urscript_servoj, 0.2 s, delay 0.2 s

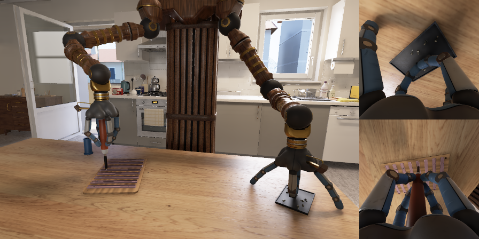R joints 50 76 -116 101 71 -68 -85, 624 -249 139, 0 1 -100, -78 62 1, 22, tips 0 -25 178, 20 -2 178, 2 16 178, -20 4 177. L joints 69 35 -77 76 31 -84 159, 637 497 5, 3 6 -100, 92 -40 1, 0, tips 0 8 162, 126 0 172, 0 -7 162, -143 0 159. Torso joints 496. Base. Camera 1362 241 408, -96 -21 -20, -22 98 1
servoj([0.8794, 1.3275, -2.0170, 1.7544, 1.2345, -1.1868, -1.4776]) # right
rq_move(227) # right
set_thumb([0.000, -0.025, 0.178]) # right
set_index([0.020, -0.002, 0.178]) # right
set_middle([0.002, 0.016, 0.178]) # right
set_ring([-0.020, 0.004, 0.177]) # right
servoj([1.1976, 0.6130, -1.3389, 1.3201, 0.5324, -1.4626, 2.7791]) # left
rq_move(255) # left
set_thumb([0.000, 0.008, 0.162]) # left
set_index([0.126, 0.000, 0.172]) # left
set_middle([0.000, -0.007, 0.162]) # left
set_ring([-0.143, 0.000, 0.159]) # left
set_torso([0.496])
set_base([0.000, 0.000, 0.0000])

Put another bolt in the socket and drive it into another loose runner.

servoj([0.8820, 1.3403, -2.0037, 1.7735, 1.2448, -1.2022, -1.4701]) # right
rq_move(246) # right
set_thumb([0.000, 0.004, 0.159]) # right
set_index([-0.022, -0.001, 0.146]) # right
set_middle([0.002, -0.021, 0.150]) # right
set_ring([0.016, -0.003, 0.150]) # right
servoj([1.2024, 0.6101, -1.3450, 1.3264, 0.5188, -1.4593, 2.7839]) # left
set_thumb([0.000, 0.006, 0.162]) # left
set_middle([0.000, -0.004, 0.160]) # left
set_ring([-0.137, 0.000, 0.164]) # left
set_base([0.000, 0.000, 0.0001])
